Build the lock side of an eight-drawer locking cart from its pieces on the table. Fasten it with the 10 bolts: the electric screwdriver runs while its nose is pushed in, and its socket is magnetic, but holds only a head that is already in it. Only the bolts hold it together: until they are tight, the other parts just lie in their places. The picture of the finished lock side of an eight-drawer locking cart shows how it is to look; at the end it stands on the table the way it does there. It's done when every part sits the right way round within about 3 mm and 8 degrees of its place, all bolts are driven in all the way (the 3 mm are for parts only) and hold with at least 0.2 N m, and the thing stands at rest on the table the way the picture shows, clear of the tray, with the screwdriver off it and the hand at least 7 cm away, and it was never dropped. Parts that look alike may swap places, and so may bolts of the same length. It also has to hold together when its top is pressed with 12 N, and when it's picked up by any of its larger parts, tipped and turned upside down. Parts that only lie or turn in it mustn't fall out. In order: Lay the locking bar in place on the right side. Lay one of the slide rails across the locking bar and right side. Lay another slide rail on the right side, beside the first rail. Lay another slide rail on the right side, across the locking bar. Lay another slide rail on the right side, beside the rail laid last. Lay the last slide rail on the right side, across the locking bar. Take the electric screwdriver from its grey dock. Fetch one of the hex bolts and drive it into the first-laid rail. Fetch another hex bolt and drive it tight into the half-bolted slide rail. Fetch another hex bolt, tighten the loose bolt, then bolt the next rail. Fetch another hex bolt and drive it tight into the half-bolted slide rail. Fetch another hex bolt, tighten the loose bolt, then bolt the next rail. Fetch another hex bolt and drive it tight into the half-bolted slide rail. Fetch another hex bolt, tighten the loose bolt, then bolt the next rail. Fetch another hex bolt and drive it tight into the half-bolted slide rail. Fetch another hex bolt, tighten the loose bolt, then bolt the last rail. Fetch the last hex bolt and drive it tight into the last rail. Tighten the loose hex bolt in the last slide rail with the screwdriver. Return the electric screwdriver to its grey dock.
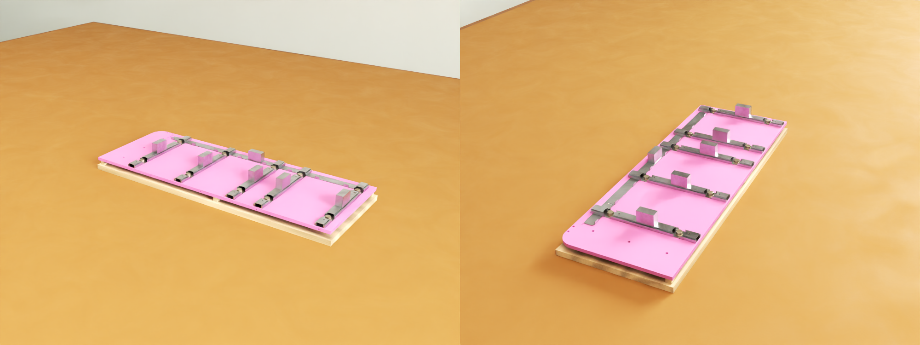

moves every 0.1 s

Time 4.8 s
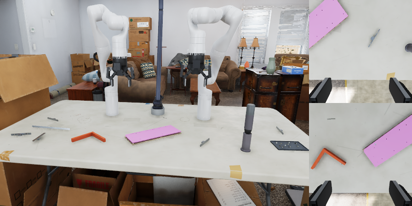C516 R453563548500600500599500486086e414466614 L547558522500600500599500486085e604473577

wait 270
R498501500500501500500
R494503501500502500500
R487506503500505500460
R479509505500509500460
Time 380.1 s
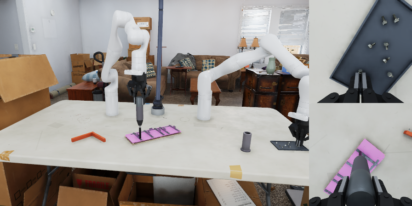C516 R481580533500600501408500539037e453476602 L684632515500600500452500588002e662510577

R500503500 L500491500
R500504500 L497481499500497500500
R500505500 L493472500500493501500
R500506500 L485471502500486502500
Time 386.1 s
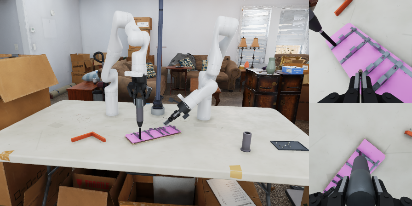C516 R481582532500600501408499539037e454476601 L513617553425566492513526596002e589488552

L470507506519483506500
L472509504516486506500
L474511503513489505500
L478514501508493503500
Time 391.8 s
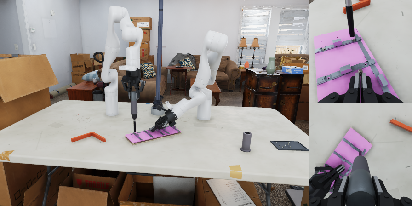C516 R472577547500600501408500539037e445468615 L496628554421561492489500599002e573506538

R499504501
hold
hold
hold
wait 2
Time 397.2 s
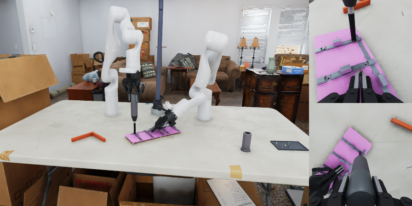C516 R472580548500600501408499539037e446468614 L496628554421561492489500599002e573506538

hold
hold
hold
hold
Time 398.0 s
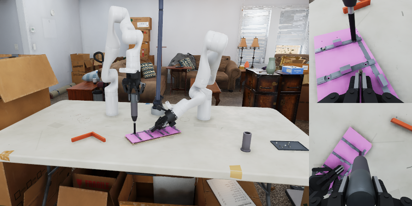C516 R472580548500600501408499539037e446468614 L496628554421561492489500599002e573506538

hold
hold
hold
hold
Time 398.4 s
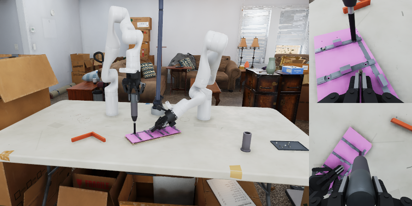C516 R472580548500600501408499539037e446468614 L496628554421561492489500599002e573506538

hold
hold
hold
hold
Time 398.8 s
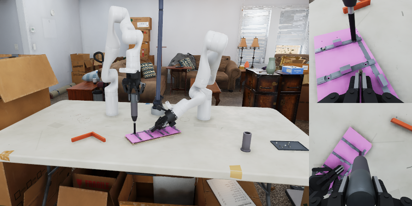C516 R472580548500600501408499539037e446468614 L496628554421561492489500599002e573506538

hold
hold
hold
hold
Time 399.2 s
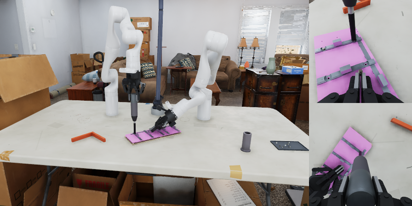C516 R472580548500600501408499539037e446468614 L496628554421561492489500599002e573506538

hold
R500501500
R500504500
R500505500
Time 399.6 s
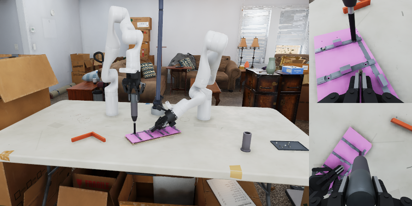C516 R472580548500600501408499539037e446468614 L496628554421561492489500599002e573506538

R500506500
R500506500
R500505500
R500504500
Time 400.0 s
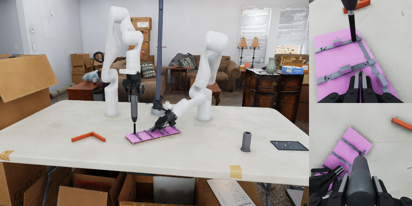C516 R472581548500600502408499539037e446469613 L496628554421561492489500599002e573506538

R500504501
R501504501
hold
hold
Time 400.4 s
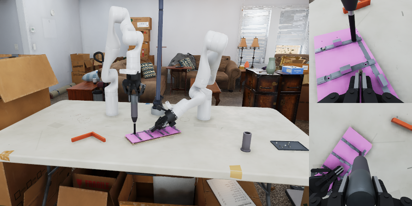C516 R472581548499600501408499539037e446469613 L496628554421561492489500599002e573506538

hold
R500504501
hold
R500504500
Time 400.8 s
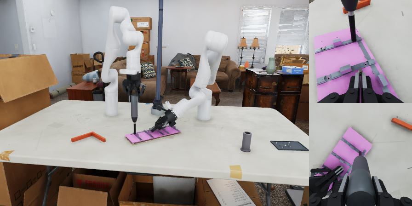C516 R472582548499600501408499539037e446469613 L496628554421561492489500599002e573506538

R500504500
hold
hold
R501504501
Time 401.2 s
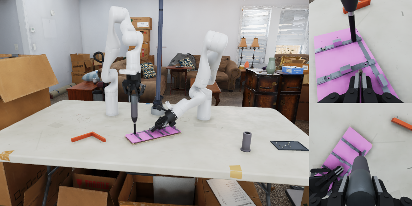C516 R472582548499600501408499539037e446469613 L496628554421561492489500599002e573506538

hold
hold
R500504501
hold
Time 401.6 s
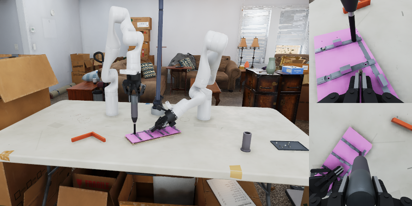C516 R473582548499600501408499539037e446469613 L496628554421561492489500599002e573506538

R500504501
hold
hold
R500504500
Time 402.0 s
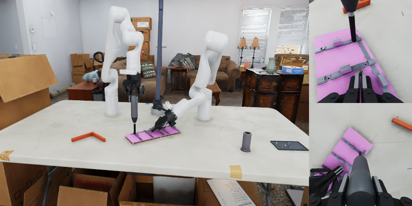C516 R472582548499600501408499539037e446469613 L496628554421561492489500599002e573506538

hold
hold
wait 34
R500502501
R500498500
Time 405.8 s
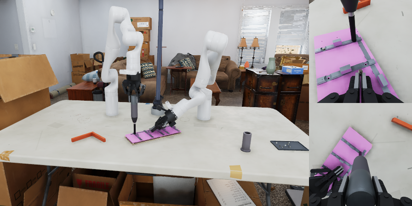C516 R472582548499600501408499539037e446469613 L496628554421561492489500599002e573506538

R500492500
R501484500
R501471500 L500504500
R501458499 L500502500
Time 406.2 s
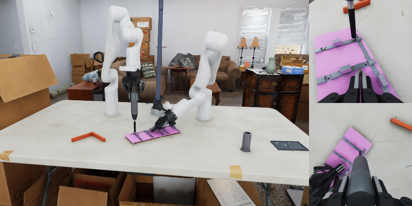C516 R473576548500600501408500539037e445468615 L496628554421561492489500599002e573506538

R503456501 L500500500
R512455504 L500496500500499501500
R523462509 L500491500500499504500
R535477513 L500486500499500509500
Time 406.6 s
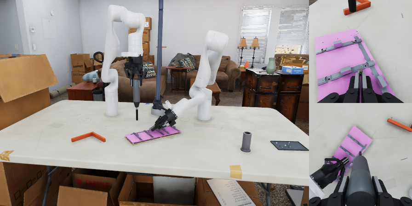C516 R477559550500600501408499539037e443466619 L496626554420559491488499599002e574506538

R540490514 L499484500498500513500
R538499513e518504501 L499481501498500517500
R528501510 L499479501498500520500
R517503507 L499481500499500519500
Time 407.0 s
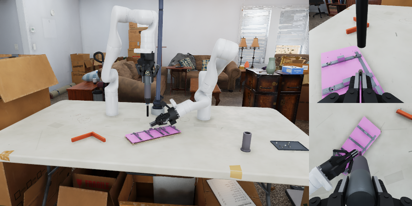C516 R492557555499600501408499539037e449467620 L495619555409540490488499599002e586518530

R509503504 L499485499499500515500
L500489499499500510500
L500493500499500507500
hold
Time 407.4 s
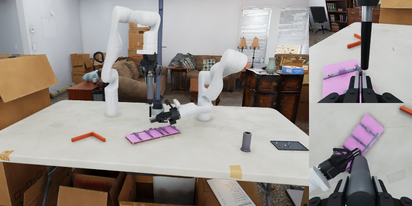C516 R494558556500600501408499539037e450468620 L495614554404525489489499599002e594528526

R500499500
hold
L500500500
hold
hold
hold
hold
R500498500
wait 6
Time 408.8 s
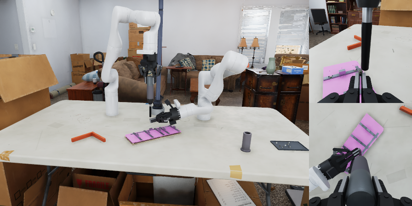C516 R494558556500600501408499539037e450468620 L495614554404524489489498599002e595529526

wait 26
R500499499
R499501497500499500500
R498502495500498500500
R499503496500498500500
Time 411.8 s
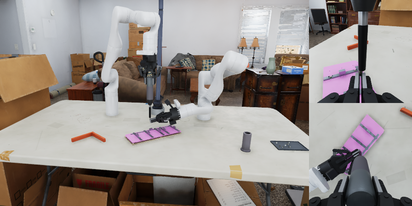C516 R494559554500600501407499537037e451468619 L495614554404524489489498599002e595529526

R500502498 L500499500
R500502500500499500500
R499501500500498500500
R500499500500494500500
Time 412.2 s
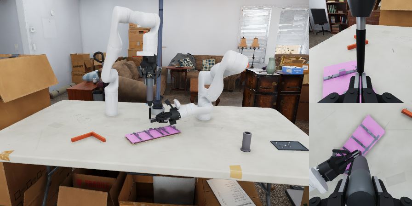C516 R494560554500600501406499535037e451468619 L495614554404524489489498599002e595529526

R500499500500490500500
R500499500500488500500
R500499499500488500500
R500498499500489500500
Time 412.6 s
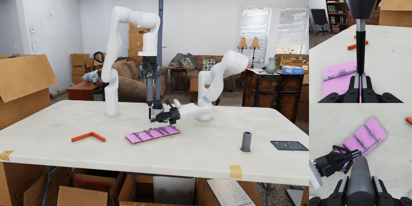C516 R494560554499600501402499518037e450468618 L495613554404524489489498599002e595529526

R501498500500491500500
R500498500499495500500
hold
hold
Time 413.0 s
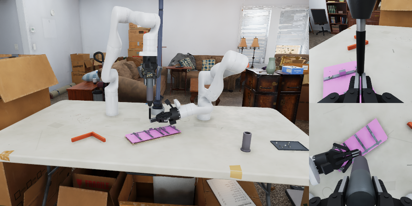C516 R494560555499600501401499512037e450468618 L495613554404524489488498599002e595529526

R500498499500500500500
hold
hold
hold
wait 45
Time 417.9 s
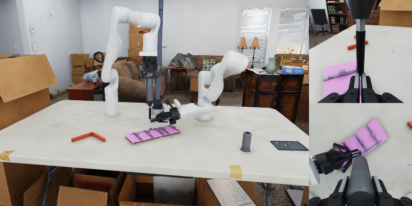C516 R494560554499600501401499512037e450468618 L495613554404524489489498599002e595529526

L500501500500500500504
hold
hold
R500499501
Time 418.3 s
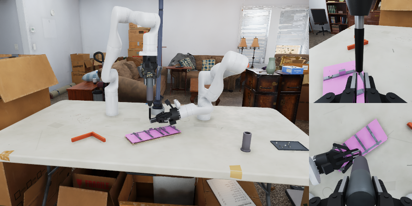C516 R494560554499600501401499512037e450468618 L495614554404524489489498599010e595529526

L501499500
L506498501
L512496501
R500499500 L521492498498501498500
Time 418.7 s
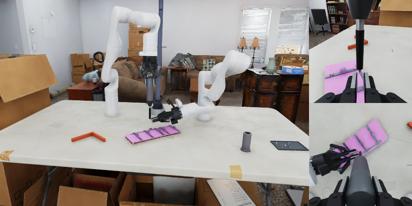C516 R494560554499600501401499512037e450468618 L499612555404524489489499599010e597529526

L529488493494502496500
R500498500 L535483484489504494500
R500496500 L537479478484506492500
R499495500500501500500 L537477471480507490500
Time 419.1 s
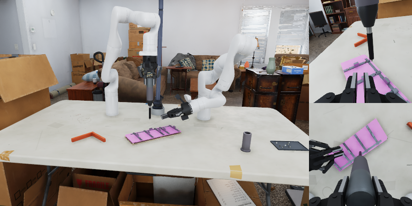C516 R494560554499600501401499512037e450468618 L511606549405530490494514599010e608509538

R498496501500503500500 L536475470478508489504
R496500502500505500500 L537474467478510488500
R495505502500506500500 L536474468478511488500
R494509502500507500500 L537479470478511488500
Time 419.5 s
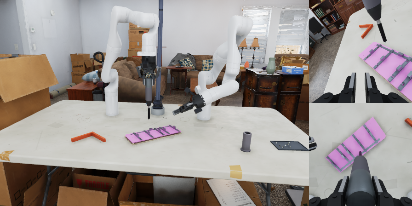C516 R492560555499600501402499518037e449468619 L526596536410542490510544589014e609486559

R494511502500508500500 L536484475478512488497
R494514503500508500500 L537489480478513488500
R494516502500509500500 L537492484479514488500
R494516502500508500500 L537496486479514488500
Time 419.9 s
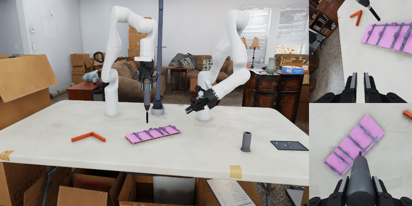C516 R490568556500600501405499532037e449467619 L543590527417555491537567565011e608478570

R495514501500507500500 L537498488480515489500
R496513501500506500500 L538501490481516489500
R496512501500504500500 L538502491481516489500
R497511501500502500500 L538503492481516488500e508498508
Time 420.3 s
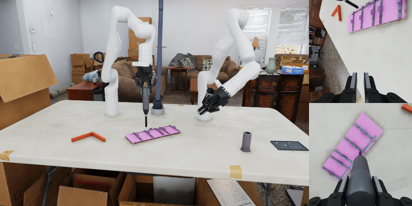C516 R488573556500600501408500538037e449467619 L557590524423563492557573538011e610476574

R498509500500501500500 L539504493482517488500
R499508500 L540505494483518489500
R499507500 L541507496484519489500
R500505500 L541509498484519489500
